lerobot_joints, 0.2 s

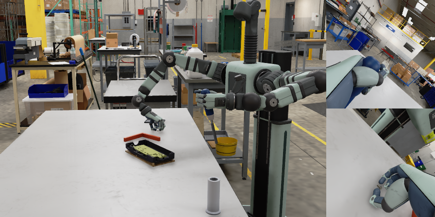R joints 114 28 -6 79 -25 -70 -139, 415 -320 -1, -6 6 -100, -68 73 9, 6, tips 14 26 90, 15 53 91, 6 36 62, -8 34 55. L joints 154 77 10 99 -21 -18 10, 567 334 321, 34 -94 1, -94 -34 0, 0, tips 30 -54 86, 16 -29 65, 5 -27 63, -7 -23 59. Torso joints 642. Base. Camera 1300 1561 589, -43 -88 -22, -90 44 -1
{"right_j1.pos": 113.9, "right_j2.pos": 28.1, "right_j3.pos": -6.5, "right_j4.pos": 79.2, "right_j5.pos": -25.4, "right_j6.pos": -69.7, "right_j7.pos": -139.0, "right_grip.pos": 8, "right_thumb_x.pos": 14.3, "right_thumb_y.pos": 25.6, "right_thumb_z.pos": 90.4, "right_index_x.pos": 15.1, "right_index_y.pos": 52.8, "right_index_z.pos": 91.4, "right_middle_x.pos": 5.6, "right_middle_y.pos": 36.1, "right_middle_z.pos": 62.4, "right_ring_x.pos": -8.0, "right_ring_y.pos": 34.3, "right_ring_z.pos": 54.9, "left_j1.pos": 154.1, "left_j2.pos": 77.0, "left_j3.pos": 10.5, "left_j4.pos": 99.4, "left_j5.pos": -21.0, "left_j6.pos": -17.8, "left_j7.pos": 9.7, "left_grip.pos": 0, "left_thumb_x.pos": 30.4, "left_thumb_y.pos": -54.2, "left_thumb_z.pos": 85.8, "left_index_x.pos": 16.4, "left_index_y.pos": -29.4, "left_index_z.pos": 64.6, "left_middle_x.pos": 4.5, "left_middle_y.pos": -26.7, "left_middle_z.pos": 62.5, "left_ring_x.pos": -7.2, "left_ring_y.pos": -23.0, "left_ring_z.pos": 58.9, "t1.pos": 641.7, "forward.pos": 0.0, "left.pos": 0.0, "turn_left.pos": 0.0}

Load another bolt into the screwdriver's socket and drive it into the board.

{"right_j1.pos": 113.4, "right_j2.pos": 28.2, "right_j3.pos": -6.3, "right_j4.pos": 78.8, "right_j5.pos": -25.4, "right_j6.pos": -69.7, "right_j7.pos": -139.1, "right_grip.pos": 7, "right_thumb_x.pos": 14.2, "right_thumb_y.pos": 26.6, "right_thumb_z.pos": 90.1, "right_index_x.pos": 15.0, "right_index_y.pos": 51.8, "right_index_z.pos": 91.5, "right_middle_x.pos": 5.6, "right_middle_y.pos": 36.2, "right_middle_z.pos": 62.5, "right_ring_x.pos": -8.5, "right_ring_y.pos": 34.4, "right_ring_z.pos": 54.3, "left_j1.pos": 154.3, "left_j2.pos": 76.9, "left_j3.pos": 10.4, "left_j4.pos": 99.4, "left_j5.pos": -20.7, "left_j6.pos": -17.8, "left_j7.pos": 9.7, "left_grip.pos": 0, "left_thumb_x.pos": 28.7, "left_thumb_y.pos": -63.0, "left_thumb_z.pos": 80.1, "left_index_x.pos": 16.8, "left_index_y.pos": -36.7, "left_index_z.pos": 42.6, "left_middle_x.pos": 4.7, "left_middle_y.pos": -36.6, "left_middle_z.pos": 44.7, "left_ring_x.pos": -8.8, "left_ring_y.pos": -37.6, "left_ring_z.pos": 43.6, "t1.pos": 641.7, "forward.pos": 0.0, "left.pos": 0.1, "turn_left.pos": 0.0}
